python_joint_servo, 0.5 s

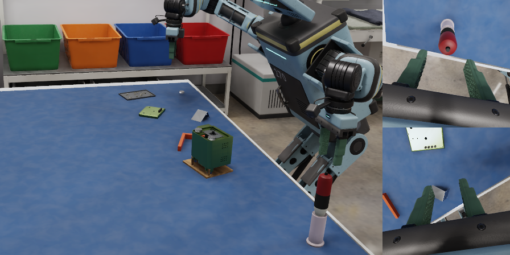R joints 152 53 -111 103 -71 91 -109, 498 -302 254, 1 -1 -100, -42 -91 0, 39. L joints 156 75 -112 43 -94 105 145, 395 764 262, 0 1 -100, 0 -100 -1, 56. Torso joints 366. Base. Camera 1135 1803 807, -31 -88 -37, -95 31 5
right.servo_j([2.653, 0.932, -1.933, 1.794, -1.237, 1.593, -1.898])
right.gripper.move(0.039)
left.servo_j([2.714, 1.317, -1.947, 0.743, -1.644, 1.830, 2.532])
left.gripper.move(0.056)
torso.move(0.366)
base.move(0.000, 0.000, 0.000)

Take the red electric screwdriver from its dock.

left.servo_j([2.663, 1.363, -1.943, 0.813, -1.622, 1.780, 2.567])
